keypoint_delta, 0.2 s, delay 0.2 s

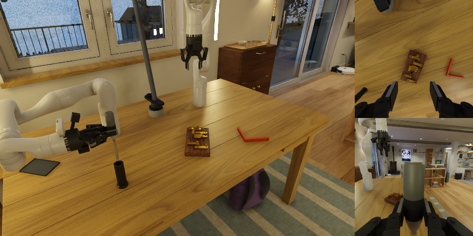R -258 417 684, 91 0 42, 42 -1 -91, 31. L 73 295 1086, -1 100 -2, 97 1 23, 56. Camera 687, -1 48 88, 100 3 0

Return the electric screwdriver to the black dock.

R499540502504499490496499508 L500500500
